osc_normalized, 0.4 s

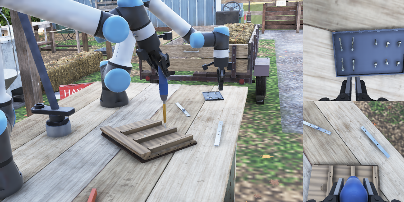R 446 46 264, 27 34 -90, 80 -60 1, 32. L 585 605 70, 0 0 -100, -24 97 0, 6. Camera 804 -1100 524, -32 90 -30, 95 32 -5

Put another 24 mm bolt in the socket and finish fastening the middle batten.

[0.004, 0.003, -0.021, 0.000, 0.000, 0.000, 0.48, 0.000, 0.000, 0.000, 0.000, 0.000, 0.000, 0.81]
